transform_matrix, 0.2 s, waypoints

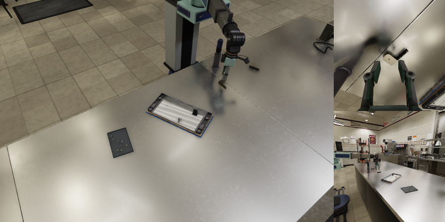R 696 -321 818, 0 -10 -99, 73 -68 7, 43. Base. Camera 1376 -1156 1647, -56 36 -74, 54 84 -1
matrix: 0.685 0.728 -0.005 0.696 0.724 -0.682 -0.101 -0.321 -0.077 0.066 -0.995 0.818; gripper: 0.043
base: 0.000 0.000 0.000

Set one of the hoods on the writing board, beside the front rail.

matrix: 0.994 0.108 -0.009 0.696 0.105 -0.979 -0.172 -0.319 -0.027 0.170 -0.985 0.818; gripper: 0.039
